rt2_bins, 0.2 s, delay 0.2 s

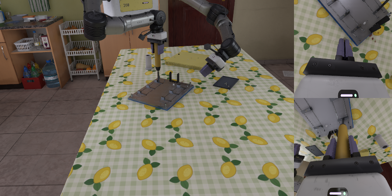R 345 -14 196, 0 0 -100, -93 -37 0, 31. L 564 126 111, -23 -71 -66, -94 35 -4, 2. Base. Camera 1434 -613 571, -80 38 -47, 46 89 -6

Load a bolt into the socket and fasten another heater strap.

0 128 127 128 128 128 128 255 128 128 128 128 129 129 255 128 128 128
